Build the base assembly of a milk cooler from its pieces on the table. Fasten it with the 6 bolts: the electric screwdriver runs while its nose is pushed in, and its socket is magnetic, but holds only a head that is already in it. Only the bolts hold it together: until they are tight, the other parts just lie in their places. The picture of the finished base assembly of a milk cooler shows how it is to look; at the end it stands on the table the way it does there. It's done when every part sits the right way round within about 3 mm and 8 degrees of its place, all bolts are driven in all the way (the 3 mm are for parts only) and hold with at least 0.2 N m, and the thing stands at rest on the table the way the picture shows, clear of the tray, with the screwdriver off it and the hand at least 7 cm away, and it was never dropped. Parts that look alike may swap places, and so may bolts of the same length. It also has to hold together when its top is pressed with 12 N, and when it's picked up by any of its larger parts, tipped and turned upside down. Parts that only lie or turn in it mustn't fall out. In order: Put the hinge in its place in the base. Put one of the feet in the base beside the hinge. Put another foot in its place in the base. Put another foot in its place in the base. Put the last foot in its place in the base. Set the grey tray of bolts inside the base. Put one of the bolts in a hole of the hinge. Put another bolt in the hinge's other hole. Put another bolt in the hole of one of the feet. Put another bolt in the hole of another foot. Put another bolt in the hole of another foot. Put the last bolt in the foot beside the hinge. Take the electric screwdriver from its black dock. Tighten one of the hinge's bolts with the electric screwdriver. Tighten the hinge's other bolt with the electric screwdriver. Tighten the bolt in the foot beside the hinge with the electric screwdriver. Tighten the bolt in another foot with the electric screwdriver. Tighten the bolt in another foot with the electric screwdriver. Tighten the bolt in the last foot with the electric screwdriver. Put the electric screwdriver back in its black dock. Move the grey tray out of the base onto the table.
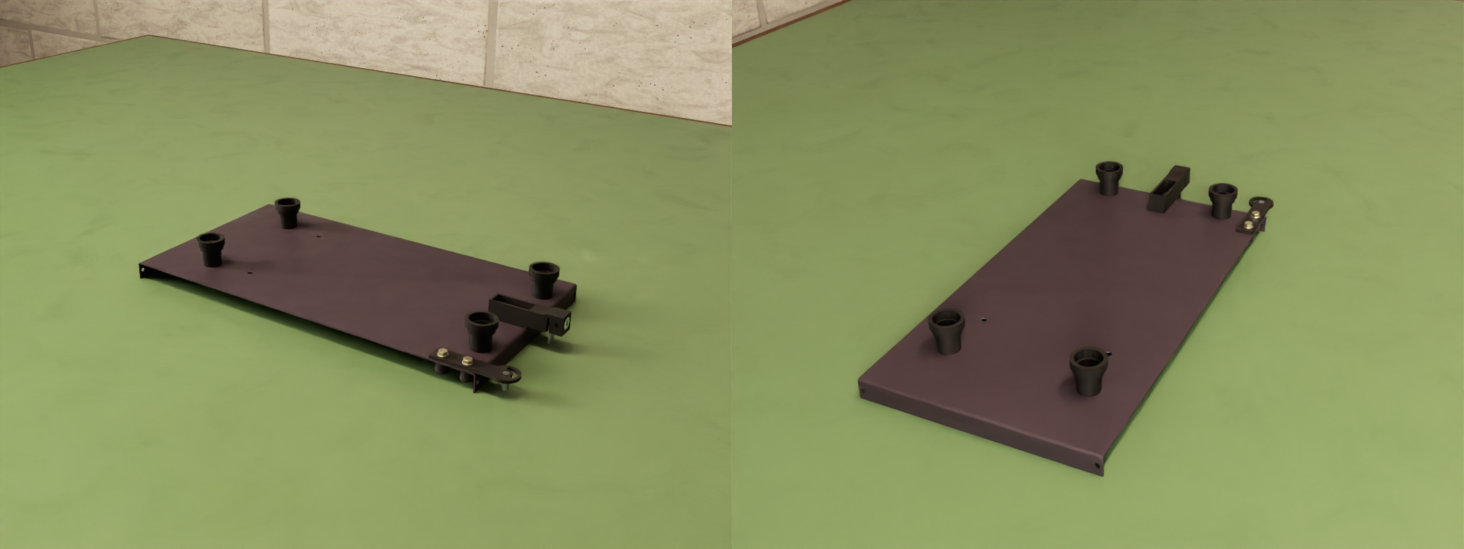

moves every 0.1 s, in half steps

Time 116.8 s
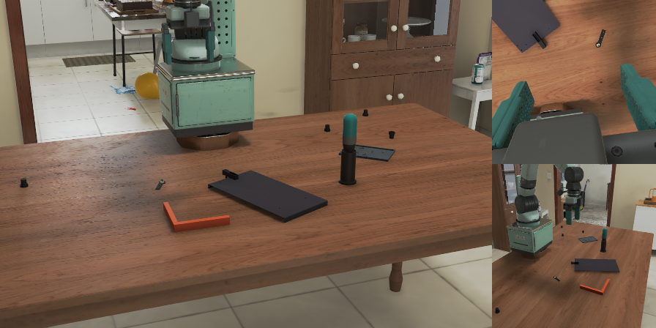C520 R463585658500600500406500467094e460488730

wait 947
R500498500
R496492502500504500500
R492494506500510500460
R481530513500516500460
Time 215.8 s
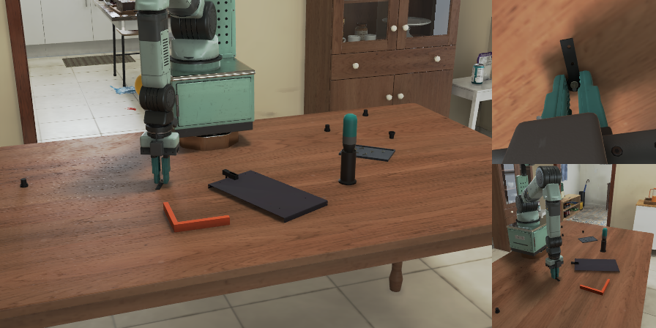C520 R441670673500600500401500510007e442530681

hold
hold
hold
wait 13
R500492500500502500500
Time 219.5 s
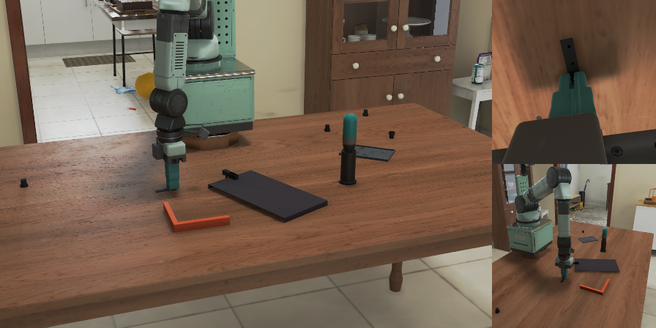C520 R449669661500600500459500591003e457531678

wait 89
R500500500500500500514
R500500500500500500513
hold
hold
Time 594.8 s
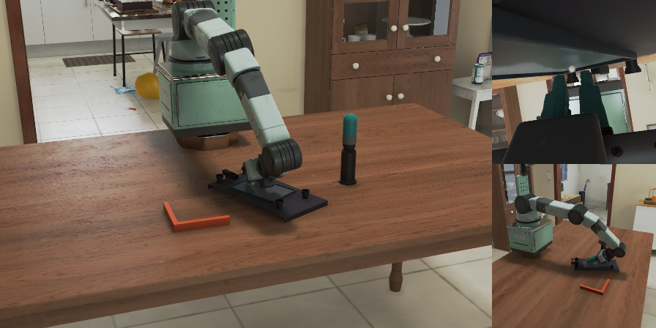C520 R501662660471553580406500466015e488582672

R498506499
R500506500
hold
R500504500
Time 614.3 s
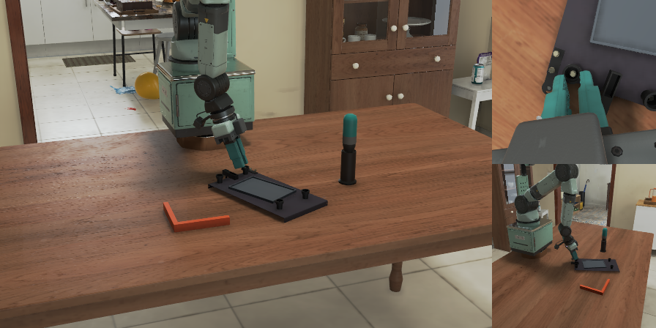C520 R494662681533594490466502406019e477525684

R503492500
R506472499500500503500
R517450498502502507500
R541438498504504508500
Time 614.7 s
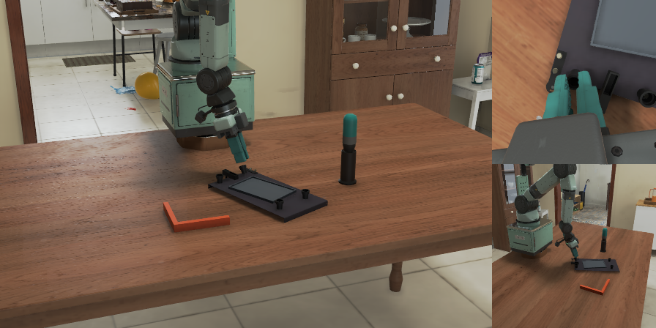C520 R496656681530595490466501406011e477519688

R566432495504504511540
R580434494504502511540
R589438490504502511540
R588446488505504509530
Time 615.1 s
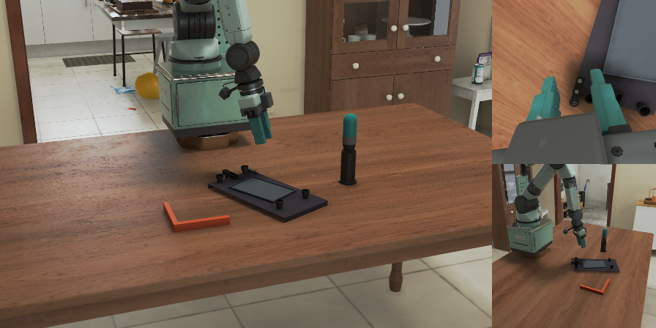C520 R509643679523597492463501407035e476508698

R591448487504504508500
R591448490504502508500
R593450491504502508500
R597454490504502508500
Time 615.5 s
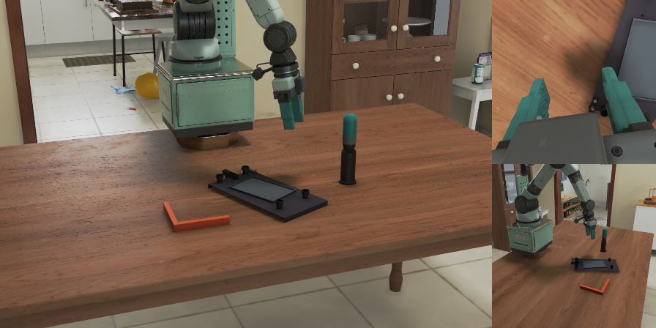C520 R531630676516599494461501408058e478507700

R597458490504502508500e541518495
R597460490504504511500
R597468490504504511500
R600484489504504514500
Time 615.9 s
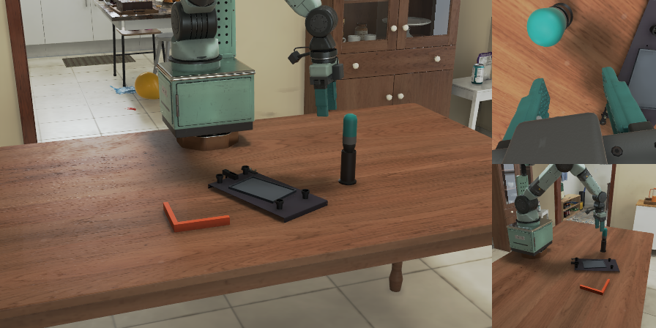C520 R553622674508600497458500409058e489512699

R587510492505504512500
R555552496504502508500
R520582498501502506500
R503584500e528550479
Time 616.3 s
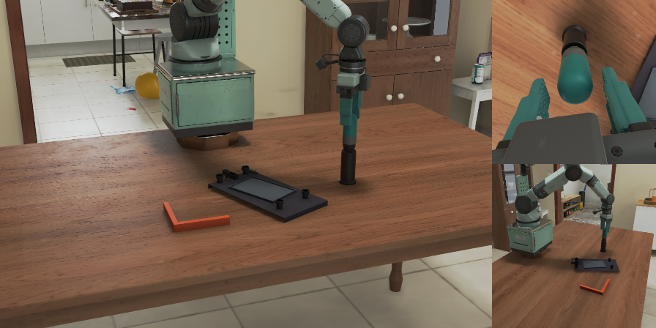C520 R565631673500600500456500410058e503525695

R498564499
R497534497
R500508500
hold
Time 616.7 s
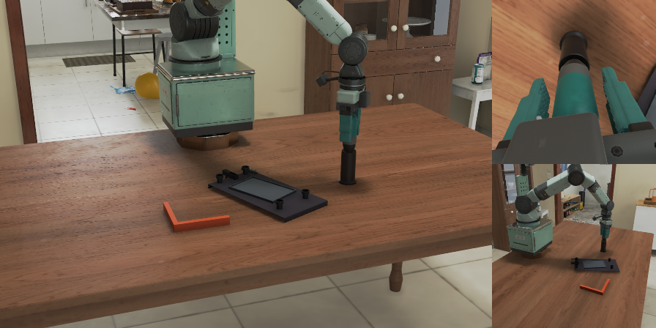C520 R565639673500600500456500410058e505530693

hold
hold
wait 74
R500502500
R501506498
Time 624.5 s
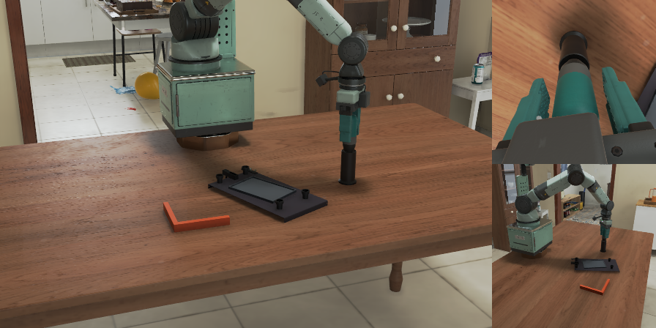C520 R565640673500600500456500410058e504530693

R501508498500500500460
R500504500500500500460
R500500500500500500460
R500500500500500500460
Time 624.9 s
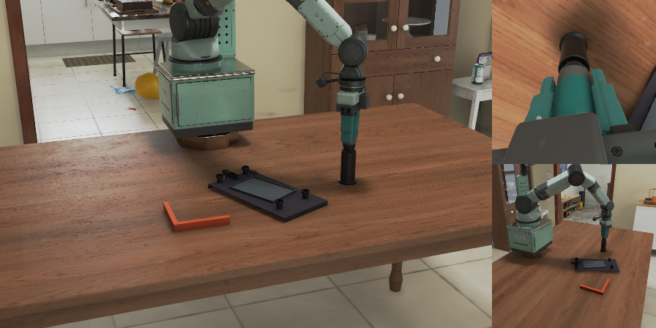C520 R565640673500600500456500410037e505530693

R500500500500500500463
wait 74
R500480500
R500454500
R500420500
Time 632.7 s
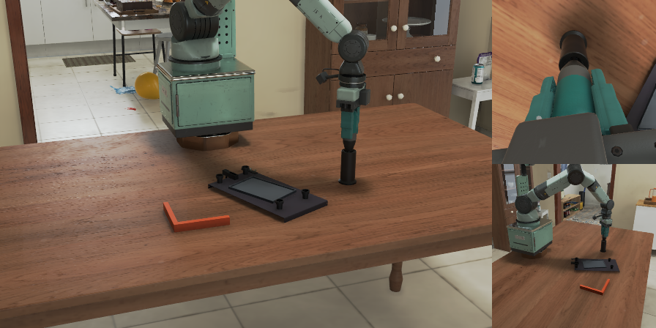C520 R565636673500600499456500410037e504528694

R499402502
R486406504
R468418504502500501500
R440448507502500504500
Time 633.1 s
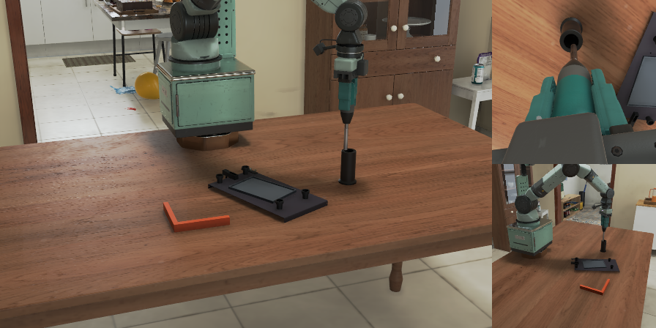C520 R562617673500600500456500410037e496517699

R416480511
R403502513502500504500
R400512514502500504500e444468508
R403518510
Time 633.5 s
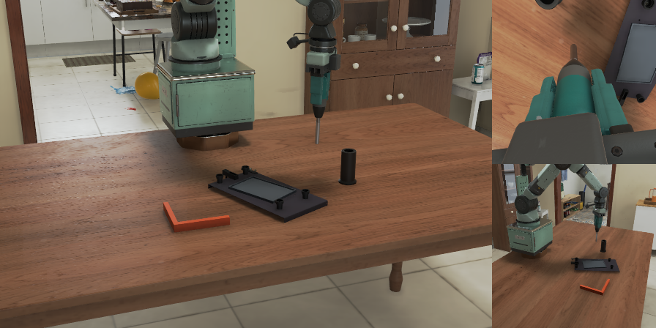C520 R542616676497600501456499410037e485508702

R401524509500500503500
R400528511502500504500
R402530512502500504500
R408536514
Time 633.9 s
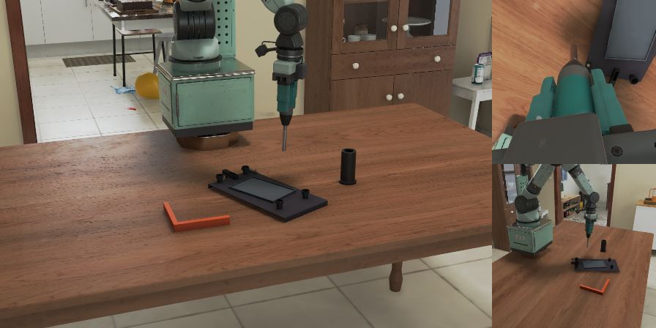C520 R521622679495600501456499410037e475504704

R417542512500500503500
R438544509501500506500
R459542505
R479528503
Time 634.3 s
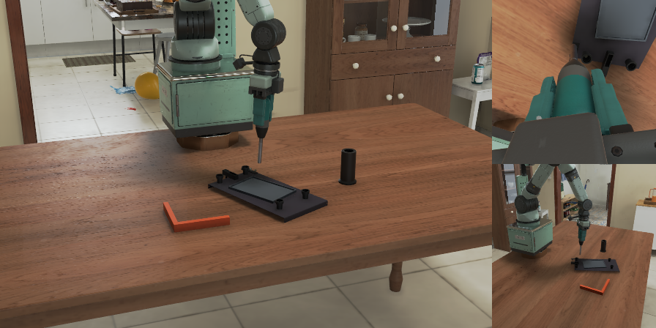C520 R507632681493600502456498410037e474505702

hold
hold
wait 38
R500500500
R496502502
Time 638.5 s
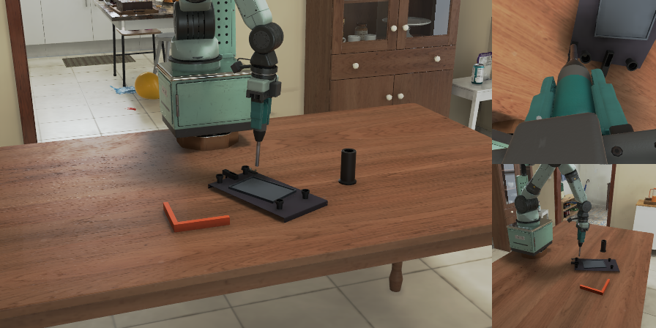C520 R506633681493600501456498410037e474505701

R493504502
R496504502
R500504500
R500504500
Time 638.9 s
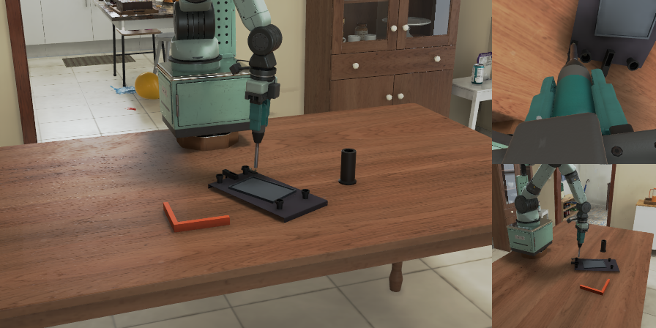C520 R506635681493600502456498410037e474506701

R500504500
hold
R499500502
hold
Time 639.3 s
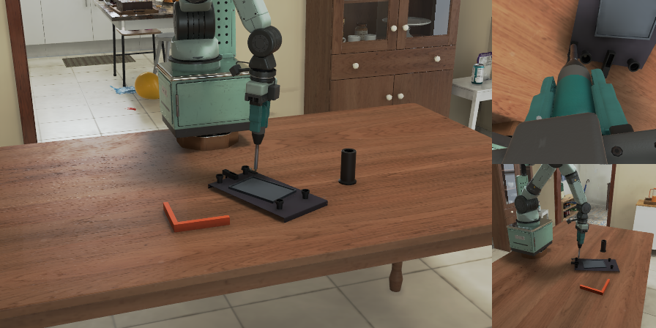C520 R505636681493600502456498410037e475506700

R500500500
hold
hold
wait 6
R500500500
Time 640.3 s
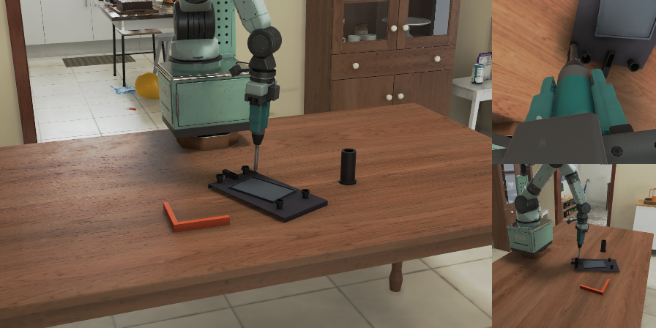C520 R505636681493600501456498410037e475506700

R500502500
hold
R500500500
hold
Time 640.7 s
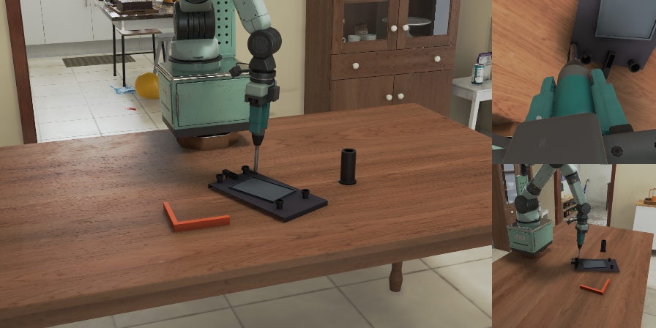C520 R505636681493600501456498410037e475507700

hold
R500500500
hold
hold
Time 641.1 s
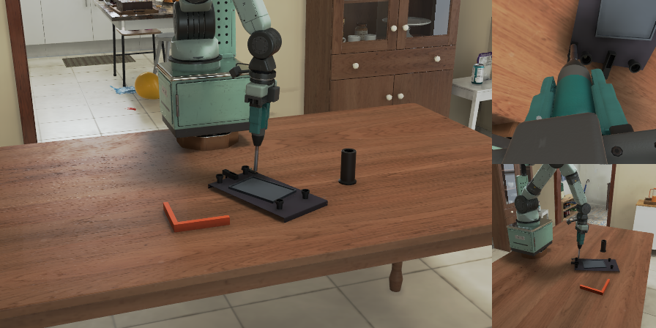C520 R505637681493600502456498410037e475507700

hold
hold
hold
hold
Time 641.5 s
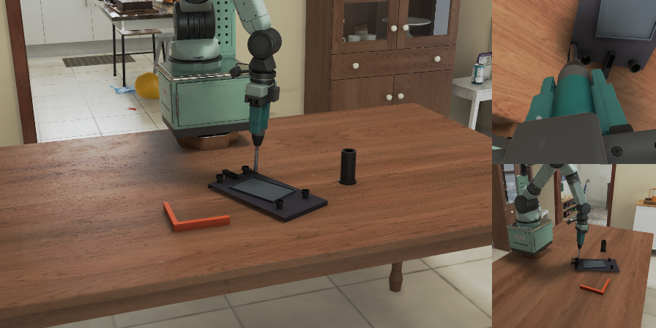C520 R505637681493600502456498410037e475507700

hold
hold
R496498502500500497500
R493496502498500493500
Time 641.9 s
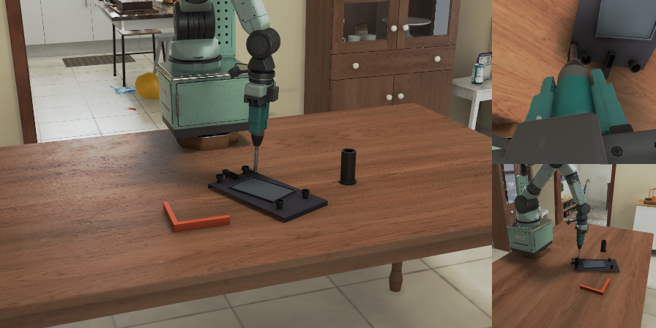C520 R505637681494600501456499410037e475507700

R493498502498500490500
R492500501499500492500
R494500501499500494500
R497500500
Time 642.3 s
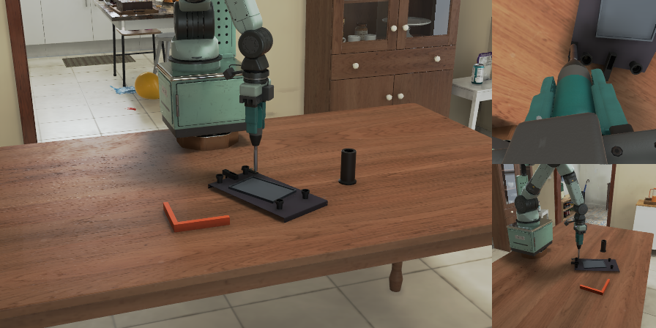C520 R504637682500600500456500410037e472505700

hold
hold
hold
hold
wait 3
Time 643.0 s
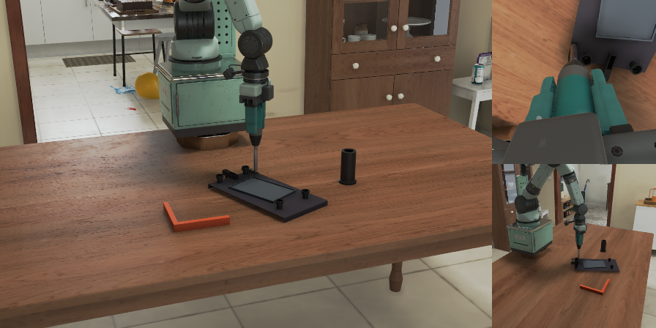C520 R503637682500600500456500410037e472505700

hold
R497498500
hold
R501500498
R501500498
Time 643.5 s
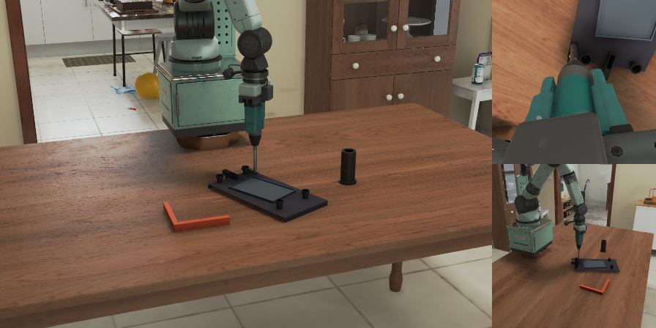C520 R503637682499600500456500410037e472505700

hold
hold
hold
hold
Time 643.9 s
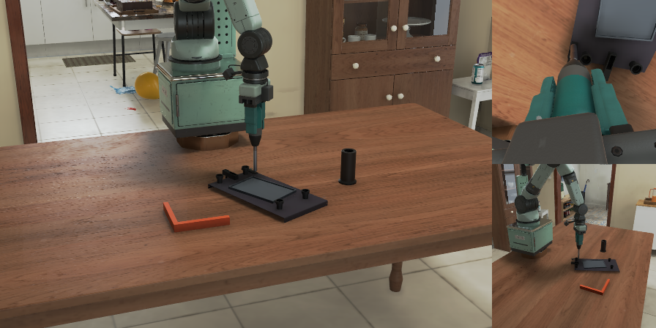C520 R503637682500600500456500410037e471506700

hold
hold
hold
hold
hold
